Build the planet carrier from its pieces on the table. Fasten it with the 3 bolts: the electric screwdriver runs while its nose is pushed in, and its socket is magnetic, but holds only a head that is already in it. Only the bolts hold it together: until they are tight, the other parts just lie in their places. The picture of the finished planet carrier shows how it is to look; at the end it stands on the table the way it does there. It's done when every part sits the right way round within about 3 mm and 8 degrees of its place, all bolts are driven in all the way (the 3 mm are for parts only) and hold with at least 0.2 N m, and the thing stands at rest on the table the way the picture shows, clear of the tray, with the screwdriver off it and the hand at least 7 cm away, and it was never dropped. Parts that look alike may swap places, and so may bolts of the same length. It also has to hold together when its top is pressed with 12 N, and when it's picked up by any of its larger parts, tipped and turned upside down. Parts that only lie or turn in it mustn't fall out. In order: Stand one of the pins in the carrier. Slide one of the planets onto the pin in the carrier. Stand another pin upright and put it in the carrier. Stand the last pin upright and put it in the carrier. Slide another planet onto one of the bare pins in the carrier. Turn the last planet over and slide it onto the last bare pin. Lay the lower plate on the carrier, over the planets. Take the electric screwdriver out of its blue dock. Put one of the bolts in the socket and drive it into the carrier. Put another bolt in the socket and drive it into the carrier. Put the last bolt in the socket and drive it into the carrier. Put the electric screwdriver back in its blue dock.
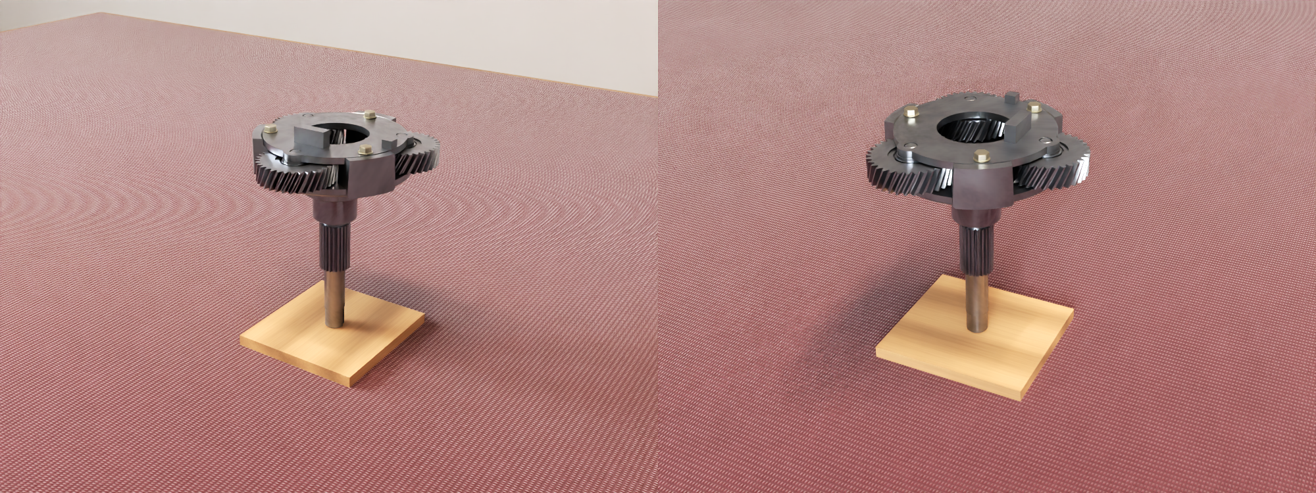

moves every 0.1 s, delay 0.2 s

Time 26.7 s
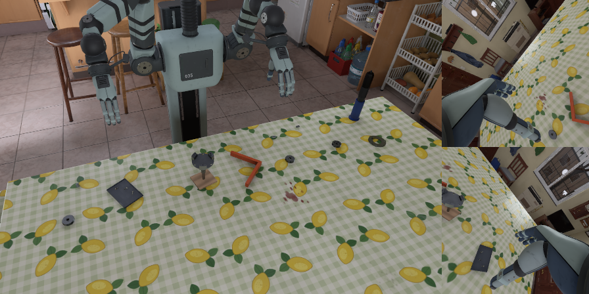C543 R418648445500600501536501407081t513490603i518589604m503589605r489590602e431582529 L544633462500600500465500594081t513510603i518411604m503411605r489410602e534585558

R500499501 L500499501
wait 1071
Ri501500500r500489501
Rm501500500r500467495
Ri502500500m502500500r501448473
Rr502456458
Rr502478460
hold
Rr501501492
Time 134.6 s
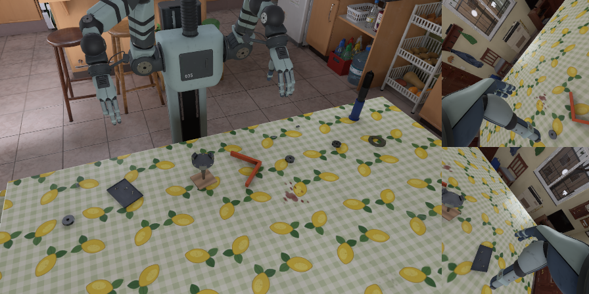C543 R418648445500600501536501407081t513490603i520589604m505589605r491534570e431582529 L544633462500600500465500594081t513510603i518411604m503411605r489410602e534585558

Rr500500497
Rr500500499
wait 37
R499501501t500501500i500499500m500499500
R497503500500501500500
R493507499500502500500t500502501i500497501m500497500e505503490
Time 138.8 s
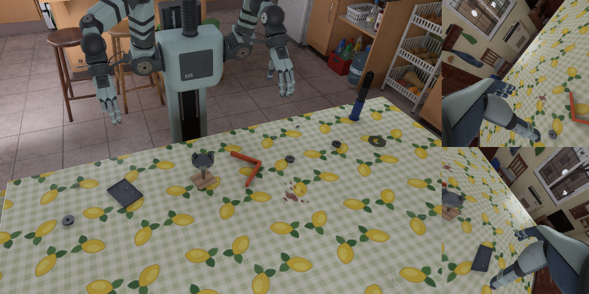C543 R418648445500600500536501407081t513489603i520589604m505589605r492534556e431582529 L544633462500600500465500594081t513510603i518411604m503411605r489410602e534585558

R487513498500504500500t500503501m500496500e508505483
R483518497500505500500t500507501i500495501m500498500e505506481 L500500501
R481521496499505500500i500495500m500496500
R480522496499506500500t500506500i500495500m500495500e498506480
R479523497500507500500t500504500i500496500m500495500e501509475
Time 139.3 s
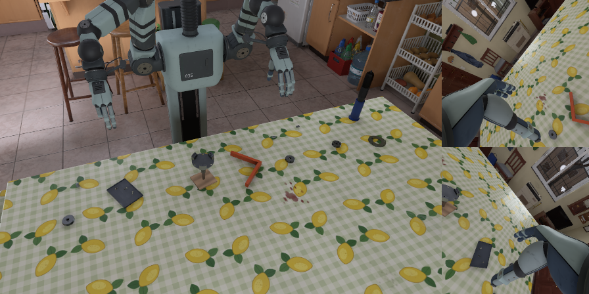C543 R412655443500600501530501405077t513495605i520584606m505586605r492534556e432584521 L544633462500600500465500594081t513510603i518411604m503411605r489410602e534585558

R479523496500507500500t500505500i500495500m500494500
R479523496500506500500t500505500i500495500m500495500
R479522496500506500500t500505500i500494500m500493500
R478522497500506500500t500505500
R479522498499506501500t500507500i500494500m500494500
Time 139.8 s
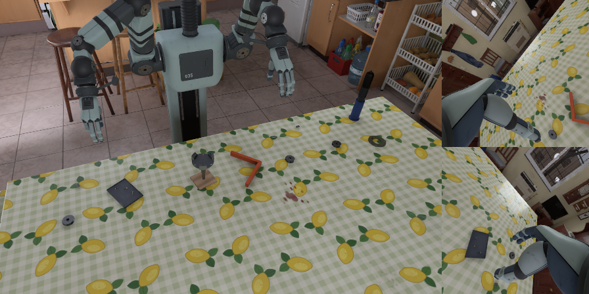C543 R401667441500600501519501402062t513503604i520576605m505577605r492534556e429588510 L544633462500600500465500594081t513510603i518411604m503411605r489410602e534585558

R480522498499506501500t500505500m500495500
R479522497500507500500t500506500i500494500m500493500
R478523496500507500500t500507500i500492500m500492500
R477525496500507500500t500510500m500490500e487515479
R476527496500507500500t500509500i500495500m500495500
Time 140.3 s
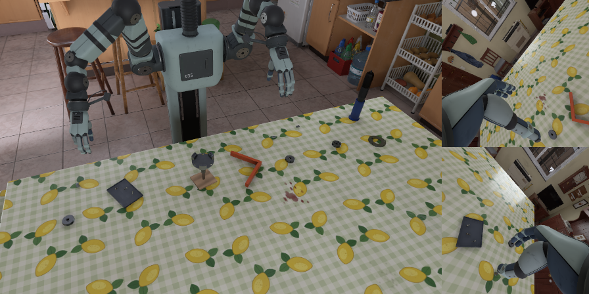C543 R389680438500600500507500400045t513511605i520568605m505568605r492534556e422593501 L544633462500600500465500594081t513510603i518411604m503411605r489410602e534585558

R474529495500508500500t500503500i500495500m500495500
R472532494499508500500t500503500i500495500m500495500
R471533494499508501500i500499500m500499500
R474532495500508501500t501513497i500494499m500495498r500500498
R481529496500506500500t502525492i499488497m500489496
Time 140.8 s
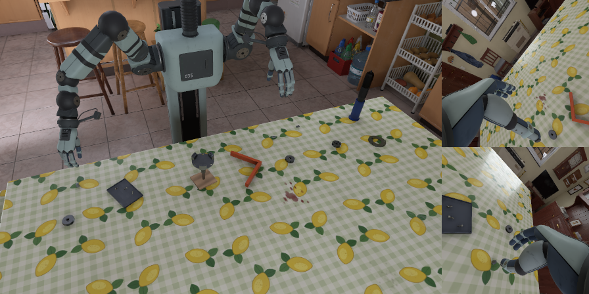C543 R375696435500600500493500400027t513519605i520559605m505558605r492534556e412603490 L544633462500600500465500594081t513510603i518411604m503411605r489410602e534585558

R488526498499504500500t503529488i498485495m500486494r500500497
R495521500t499491502i500503501m500503502r500500501
R498514501500501501500
R500507501
R501503501m500503501
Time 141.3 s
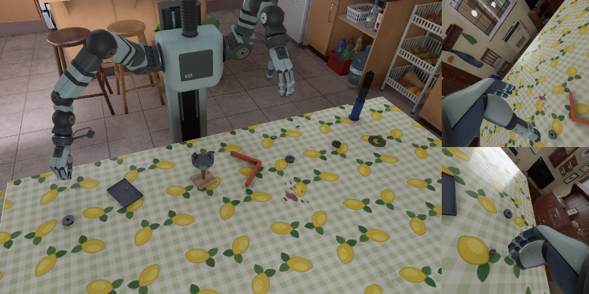C543 R367710433500600500485500401004t514536601i519552604m505551603r492534554e406612484 L543633462500600500465500594081t513510603i518411604m503411605r489410602e534585558

hold
hold
hold
hold
hold
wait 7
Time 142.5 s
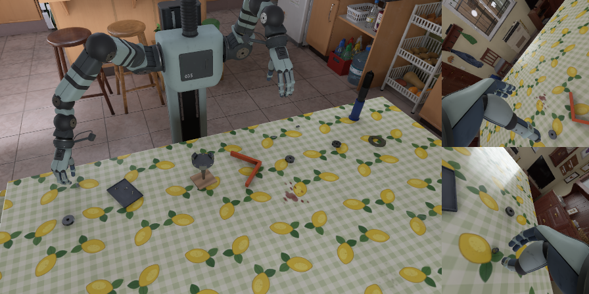C543 R367712433500600501484500401023t513522604i519557605m505557605r492534555e406613483 L543633462500600500465500594081t513510603i518411604m503411605r489410602e534585558

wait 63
R501499501
R502501502
R503502502
R504503501
R505503501
R504504501
R504504502
R503503502
